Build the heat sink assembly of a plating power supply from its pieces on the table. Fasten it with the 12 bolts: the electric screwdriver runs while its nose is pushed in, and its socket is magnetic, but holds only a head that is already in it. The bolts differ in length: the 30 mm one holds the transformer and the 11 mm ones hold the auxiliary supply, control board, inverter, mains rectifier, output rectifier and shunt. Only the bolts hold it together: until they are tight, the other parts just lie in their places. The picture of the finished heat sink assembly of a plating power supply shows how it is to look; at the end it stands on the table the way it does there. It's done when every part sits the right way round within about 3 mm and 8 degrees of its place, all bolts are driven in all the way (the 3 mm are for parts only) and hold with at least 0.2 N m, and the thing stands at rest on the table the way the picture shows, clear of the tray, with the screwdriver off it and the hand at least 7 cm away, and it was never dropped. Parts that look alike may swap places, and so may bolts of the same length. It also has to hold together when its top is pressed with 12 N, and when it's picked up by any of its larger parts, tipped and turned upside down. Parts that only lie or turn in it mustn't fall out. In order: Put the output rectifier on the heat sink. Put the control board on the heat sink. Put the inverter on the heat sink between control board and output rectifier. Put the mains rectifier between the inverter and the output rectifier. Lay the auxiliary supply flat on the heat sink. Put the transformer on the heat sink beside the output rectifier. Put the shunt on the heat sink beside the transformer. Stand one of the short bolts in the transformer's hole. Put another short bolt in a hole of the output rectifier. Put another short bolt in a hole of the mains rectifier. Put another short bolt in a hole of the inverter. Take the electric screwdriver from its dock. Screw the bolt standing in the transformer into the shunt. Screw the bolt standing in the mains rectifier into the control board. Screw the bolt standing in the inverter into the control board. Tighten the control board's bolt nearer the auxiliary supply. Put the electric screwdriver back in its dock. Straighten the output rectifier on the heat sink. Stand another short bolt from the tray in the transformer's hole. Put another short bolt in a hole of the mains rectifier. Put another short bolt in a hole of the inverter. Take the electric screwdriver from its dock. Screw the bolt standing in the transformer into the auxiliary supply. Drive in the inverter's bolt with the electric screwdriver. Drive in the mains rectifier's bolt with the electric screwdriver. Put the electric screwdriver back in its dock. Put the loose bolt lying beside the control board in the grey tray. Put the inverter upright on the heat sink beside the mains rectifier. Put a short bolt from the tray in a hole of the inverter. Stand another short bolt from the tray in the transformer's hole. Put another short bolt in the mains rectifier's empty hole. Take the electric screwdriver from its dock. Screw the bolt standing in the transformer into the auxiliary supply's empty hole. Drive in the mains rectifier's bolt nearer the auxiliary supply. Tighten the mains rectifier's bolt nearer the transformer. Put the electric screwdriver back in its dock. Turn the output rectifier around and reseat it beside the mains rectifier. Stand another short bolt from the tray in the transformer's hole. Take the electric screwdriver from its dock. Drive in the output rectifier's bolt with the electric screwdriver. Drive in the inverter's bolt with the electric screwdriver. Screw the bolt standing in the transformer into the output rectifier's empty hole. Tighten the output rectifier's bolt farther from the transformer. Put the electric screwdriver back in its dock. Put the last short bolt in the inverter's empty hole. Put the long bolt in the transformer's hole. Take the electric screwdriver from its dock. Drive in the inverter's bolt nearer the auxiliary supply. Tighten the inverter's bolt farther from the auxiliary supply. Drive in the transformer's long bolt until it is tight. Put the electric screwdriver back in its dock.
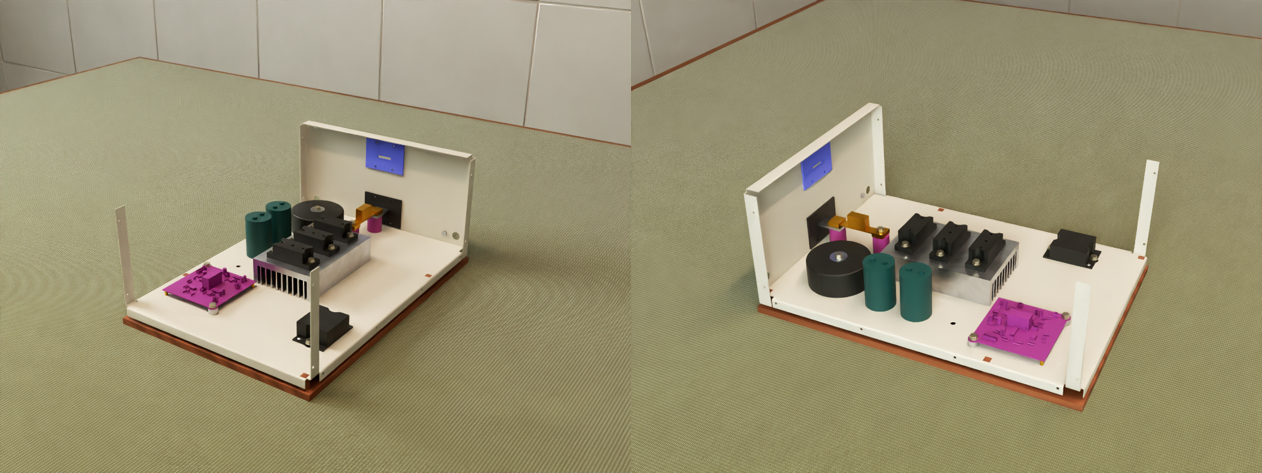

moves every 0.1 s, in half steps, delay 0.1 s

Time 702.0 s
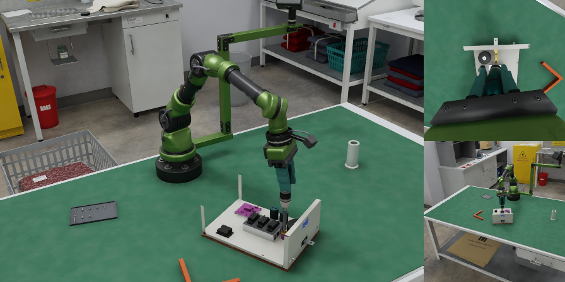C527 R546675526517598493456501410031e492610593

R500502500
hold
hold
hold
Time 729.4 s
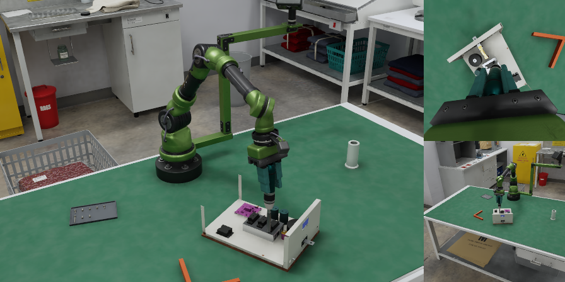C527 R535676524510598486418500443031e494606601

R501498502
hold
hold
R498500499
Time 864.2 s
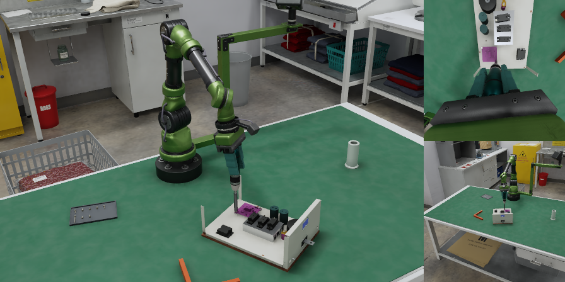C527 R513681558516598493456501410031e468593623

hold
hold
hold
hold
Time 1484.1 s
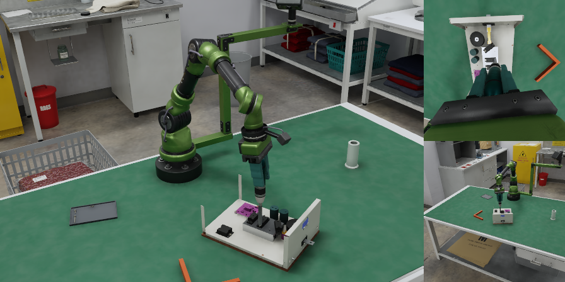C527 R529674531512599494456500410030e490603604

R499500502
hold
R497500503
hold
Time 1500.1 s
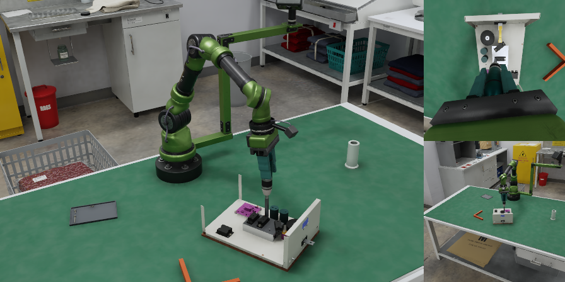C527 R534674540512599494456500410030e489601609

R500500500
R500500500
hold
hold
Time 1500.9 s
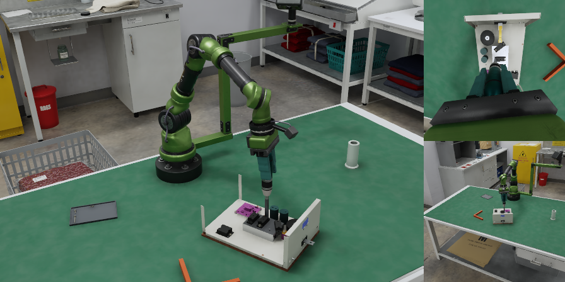C527 R534675540512599494456500410030e489601609

R500506500
R500508500
R500508500
hold
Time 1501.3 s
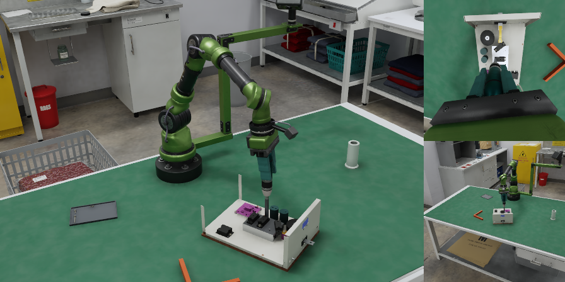C527 R534675540512599494456500410030e489601609

hold
hold
hold
R500502500
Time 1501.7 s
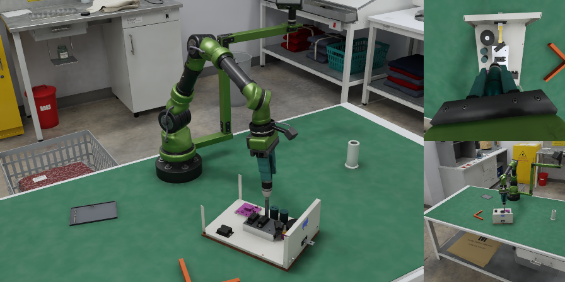C527 R534676540512599494456500410030e490601609

R500500500
hold
hold
hold
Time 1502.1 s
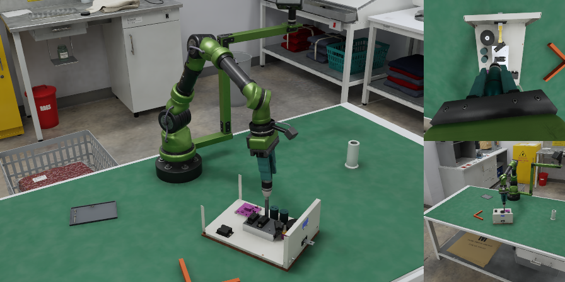C527 R534675540512599494456500410030e489601609

hold
hold
R500504500
R500508500
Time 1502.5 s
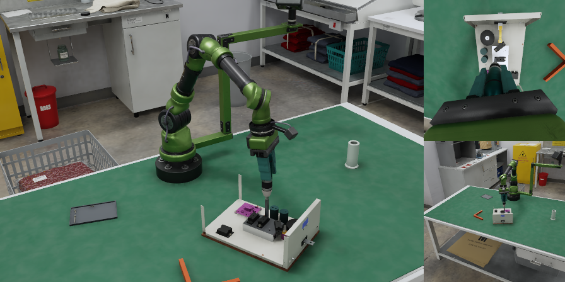C527 R534675540512599494456500410030e489601609

R500512500
R500512500
R500512500
hold
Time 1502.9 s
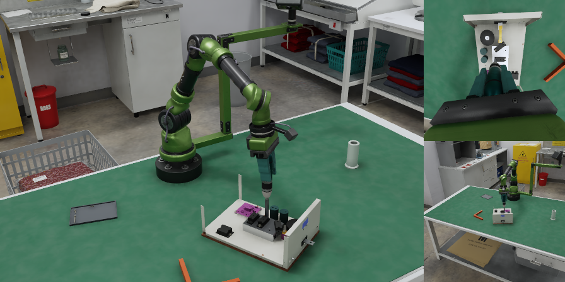C527 R534676540512599494456500410030e490601609

R500510500
R500512500
hold
R500512500
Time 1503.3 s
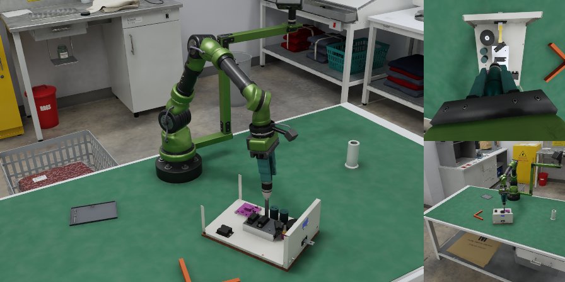C527 R534677540512599494456500410030e490601609

R500514500
hold
hold
hold
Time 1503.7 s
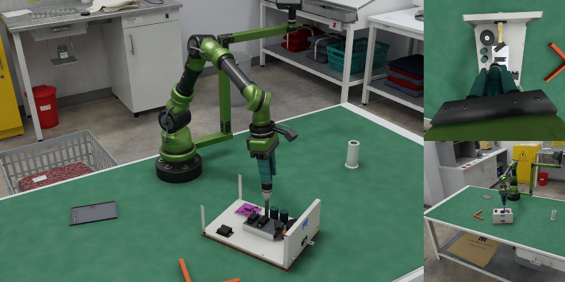C527 R534677540512599494456500410030e490601609

hold
hold
R500514500
hold
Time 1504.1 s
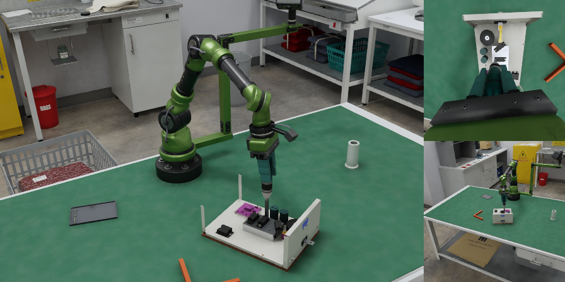C527 R534677540512599494456500410030e490601609

R500512500
hold
hold
hold
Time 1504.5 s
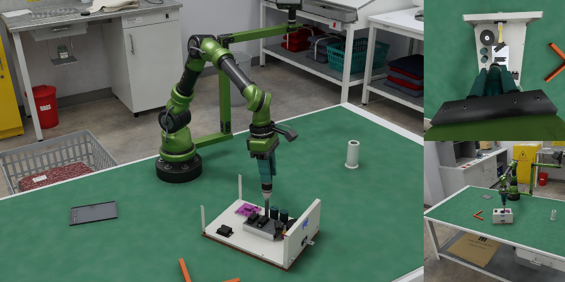C527 R534677540512599494456500410030e490601609

R500514500
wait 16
R500512500
R500510500
R500504500
R500498500
R499488502
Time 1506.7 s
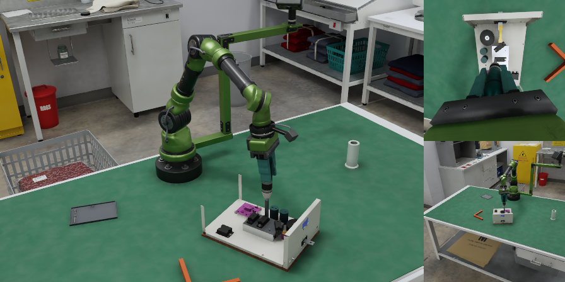C527 R534677540512599494456500410030e490601609

R499482502
R498474501
R495472503
R489476507
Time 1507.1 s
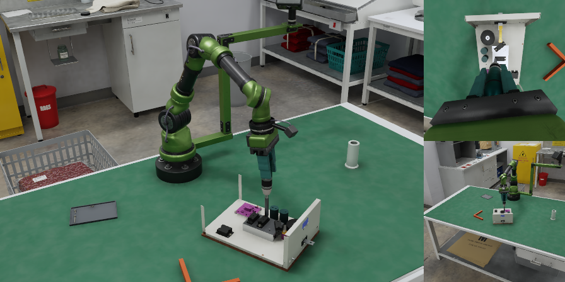C527 R534673540512599494456500410030e489601610

R482480511
R474480517
R469480520
R474482517
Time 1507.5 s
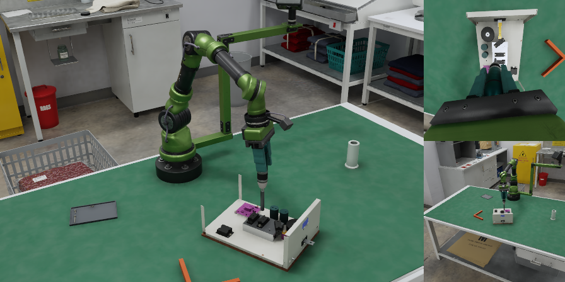C527 R531669543512599494456500410030e485598612

R483488514
R491492508
hold
hold
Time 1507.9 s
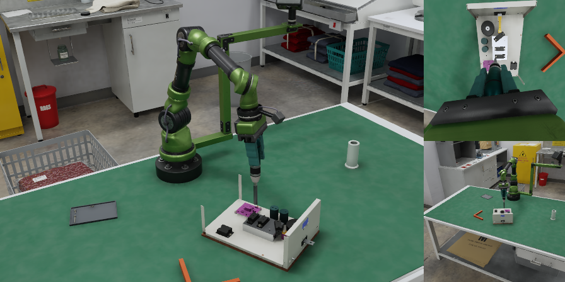C527 R527667545512599494456500410030e481597615

hold
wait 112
R500492500
R498486499
R498478499
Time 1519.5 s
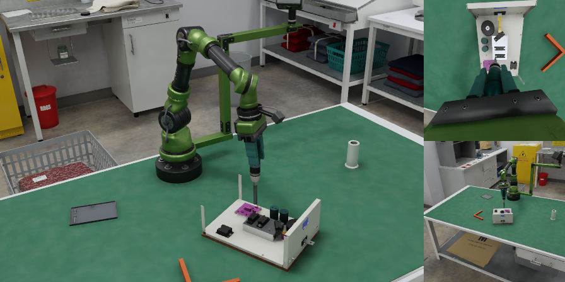C527 R526666545512599494456500410030e481597615

R500474500
R500476500
R500482500
R500488500
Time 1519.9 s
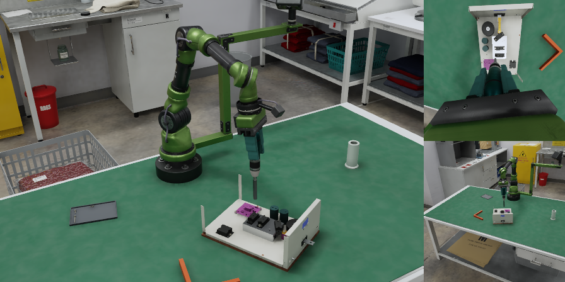C527 R526662545512599494456500410030e480596616

hold
hold
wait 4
R498492506499500502500
R493484510
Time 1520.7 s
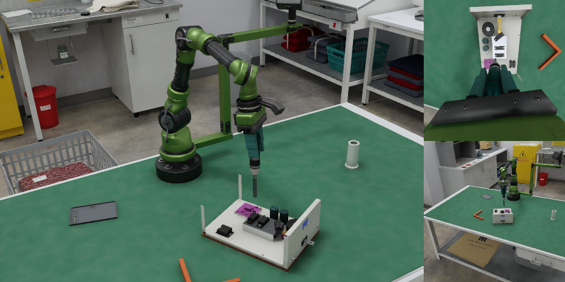C527 R526660545512599494456500410030e480596616

R487470515501500504500
R484460520504500507500
R482448524505500510500
R479442527505500510500
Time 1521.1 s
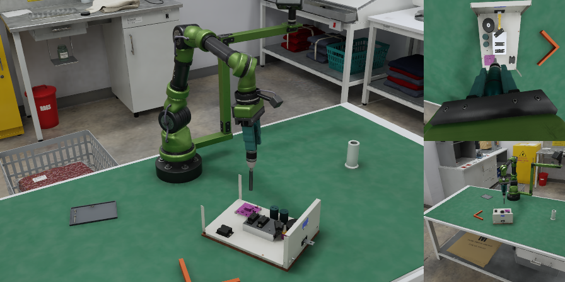C527 R524655549508600495456499410030e478595618

R480444525505500510500
R480452523504500507500
R484464518503500505500
R493476510503500505500
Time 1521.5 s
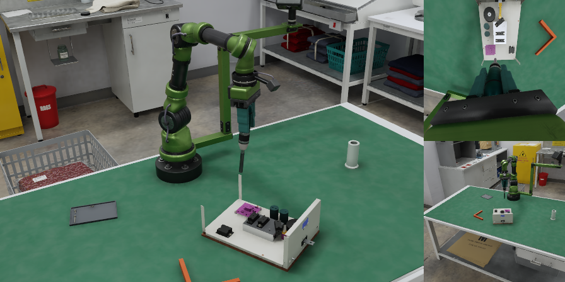C527 R520644554502600499456499410030e476595620

R499488504
hold
hold
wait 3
R500498500500492500500
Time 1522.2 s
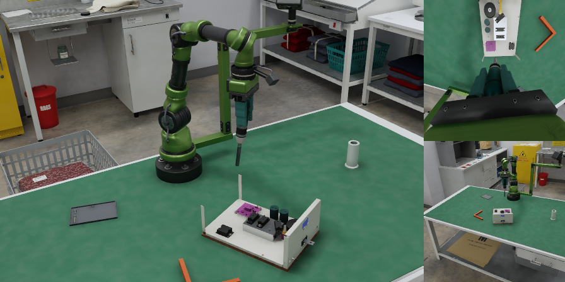C527 R519641555499600500456499410030e476595620

R498498499500478500500
R499498502500460500500
R499498502500448500500
R501496498502444501500e492500493
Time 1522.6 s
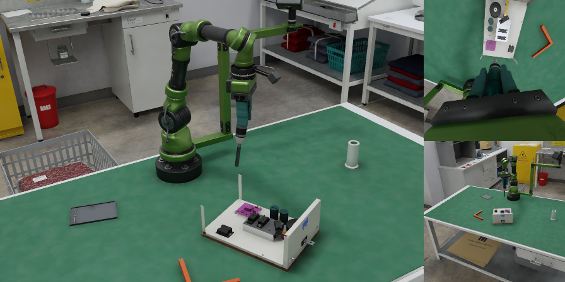C527 R519641556500600499476499403030e476594620

R501496498502448501500
R500496500500460500500
R501498502500478500500
R500498500500492500500
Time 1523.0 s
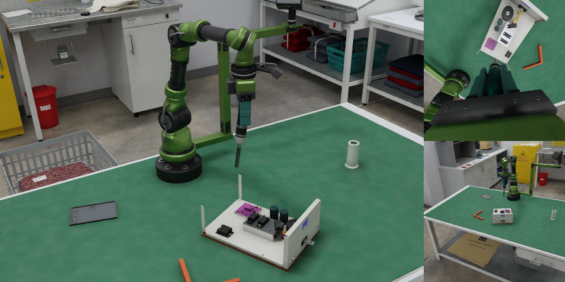C527 R518640556499600500509500400030e474594619

hold
hold
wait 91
R505500504
R512502510501500498500
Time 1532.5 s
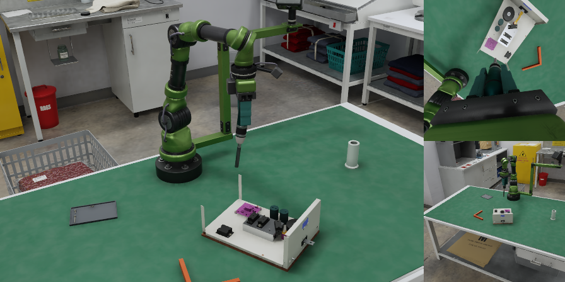C527 R518640556499600500511500401030e474594619

R527506523501500496500
R545508539500500494500
R564512553500500494500
R576514560500500494500
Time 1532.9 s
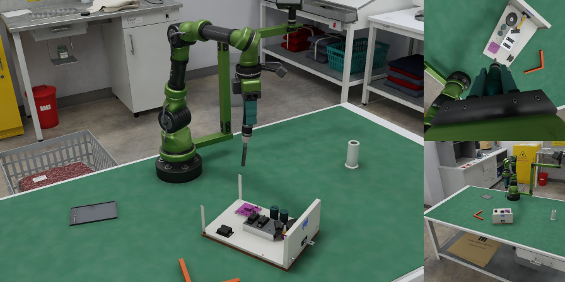C527 R524642560502600500511500401030e474594620

R580516562502500492500
R580516560502500492500
R579516563500500492500
R575516564501500490500
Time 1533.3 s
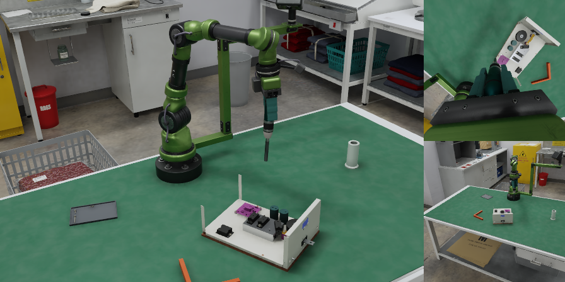C527 R541645573507600501511500401030e476594622

R575514564501500490500
R577516563500500492500
R580516560500500492500
R580516560500500492500
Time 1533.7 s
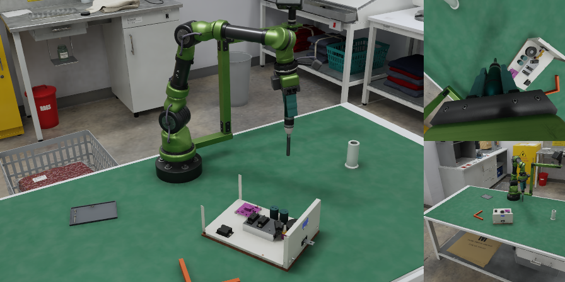C527 R557649587514599501511500401030e481595623

R576514560501500490500
R575514562501498490500
R577512563500498492500
R578514561502500492500
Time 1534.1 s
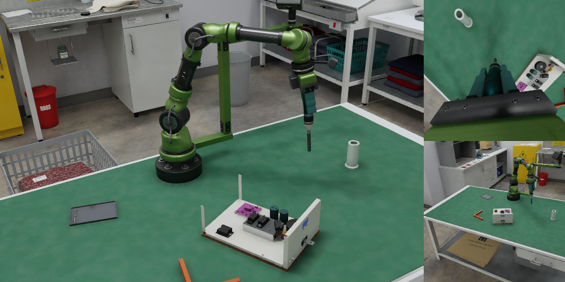C527 R574652600520598502511499401030e488597623

R577514563500500492500
R573516562501500490500
R573518562501500490500
R576516560501500490500
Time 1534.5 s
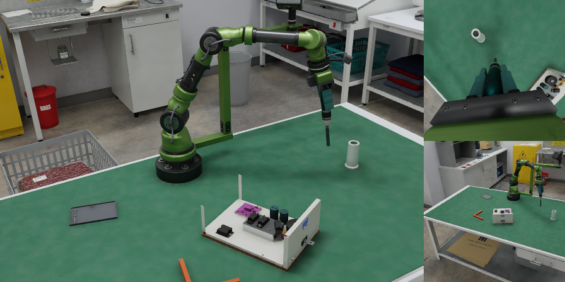C527 R591656614526597502511500401030e499602625

R576512560500500492500
R569510554500500492500e553538505
R559508547500500494500
R539506529500500494500
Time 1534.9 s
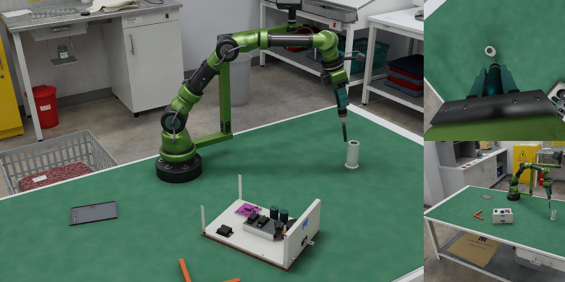C527 R606659627531595503511500401030e510609627

R524502518
hold
R504498501
hold
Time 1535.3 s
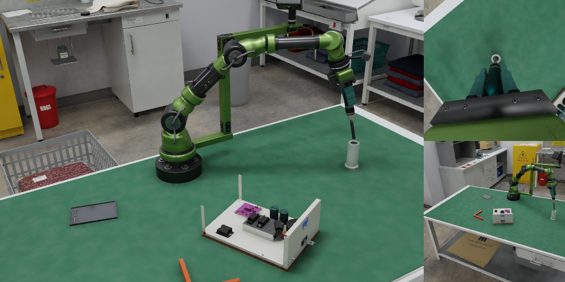C527 R612661631533594503511499401030e515614629

hold
hold
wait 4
R502506501499500502500
R507516498501500504500
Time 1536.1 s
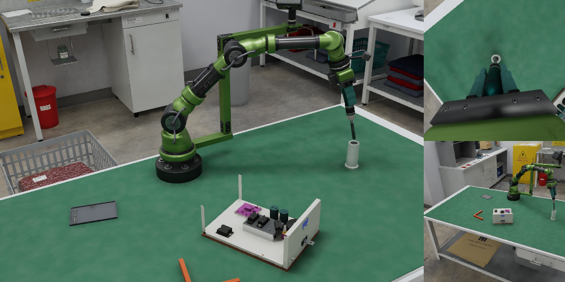C527 R612661631533594503511499401030e515614629

R513532500500500508500e531532488
R519546499498502512500
R521556500498502514500
R521560498500500515500
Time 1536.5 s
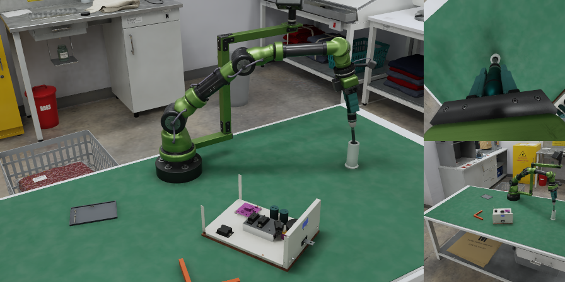C527 R616669631526596502511499401030e521620628

R516556501498500512500
R515548500498500512500
R511532499500500508500
R504522501501500504500
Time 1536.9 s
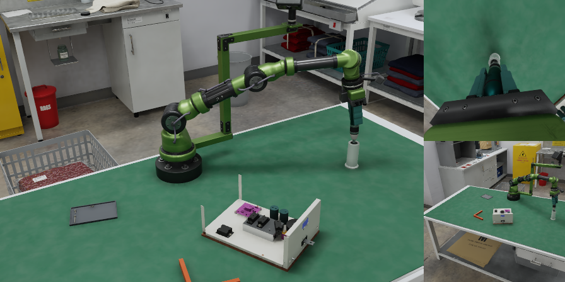C527 R619680631517599502511500401030e531635630

R504508501499500502500
R502502501
R500498500
hold
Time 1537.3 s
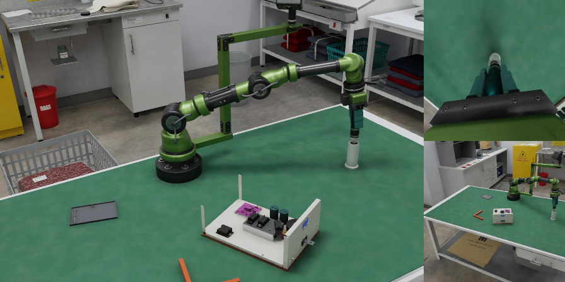C527 R620682631515599501511500401030e534642630

hold
hold
R501498502
R503498505
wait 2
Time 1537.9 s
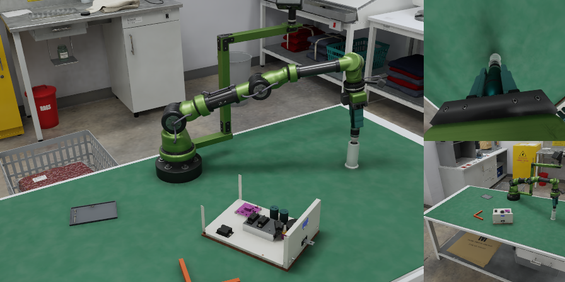C527 R620682632515599502511500401030e535644631

hold
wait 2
R498502499
R498508499
R498510499
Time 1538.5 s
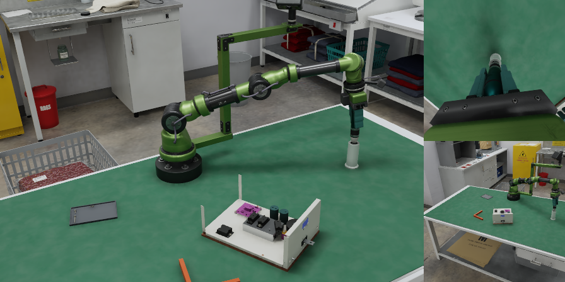C527 R620683632515599501511500401030e535643631

R500508500
R500506500
R500504500
R500502500
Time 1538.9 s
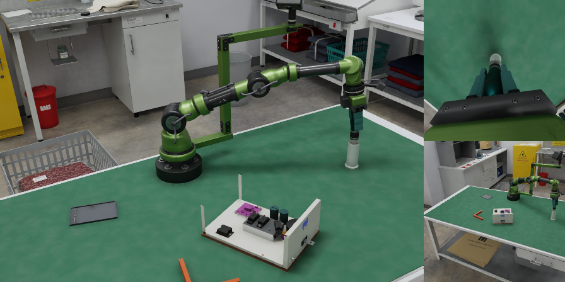C527 R620685632515599501511500401030e534641630

R500502500
hold
R498500499
hold
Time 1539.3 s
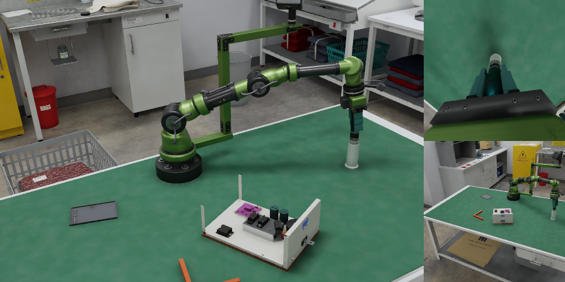C527 R620686632515599501511500401030e534640630

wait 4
R500500500500500500522
hold
hold
hold
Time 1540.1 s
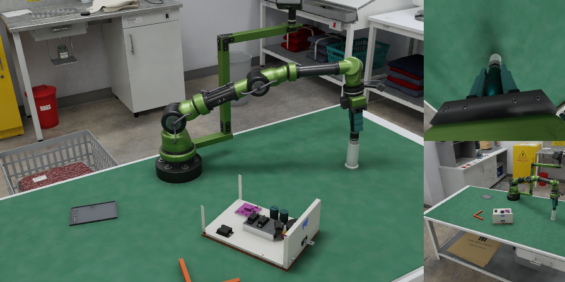C527 R620686632516599501511500401031e533640630

hold
hold
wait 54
R500498500500500500497
R498490499501500498500
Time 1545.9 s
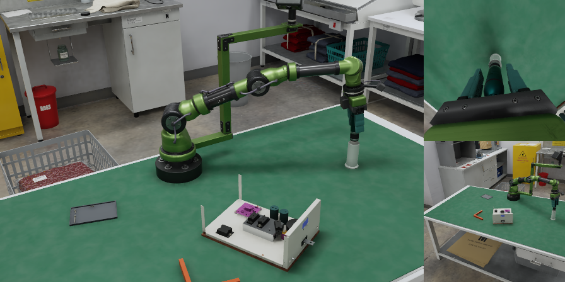C527 R620686632516599502511500401052e533640630

R496476499499500496507
R492454500500500492500
R487438500502500486500
R480424498501500482500
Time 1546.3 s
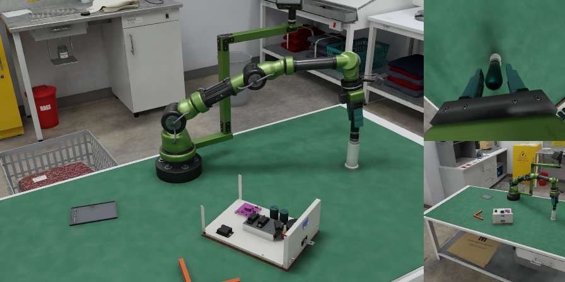C527 R619679632520598502511500401049e530634630

R471424498501498482500
R464436487501494484500
R458458473501490490500
R451488454499482496500
